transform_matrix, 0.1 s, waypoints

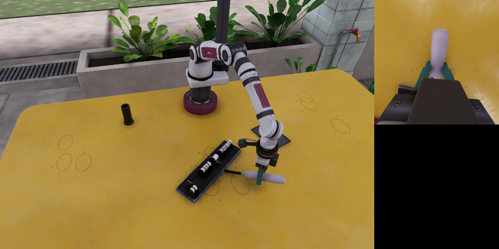R 517 111 46, 1 3 -100, 78 -62 -1, 29. Camera 1053 -237 860, -73 11 -68, 18 98 -2
matrix: 0.620 0.785 0.013 0.517 0.784 -0.620 0.026 0.111 0.028 -0.006 -1.000 0.046; gripper: 0.029

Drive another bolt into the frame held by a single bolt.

matrix: 0.620 0.785 0.016 0.526 0.784 -0.620 0.023 0.124 0.028 -0.001 -1.000 0.052; gripper: 0.000
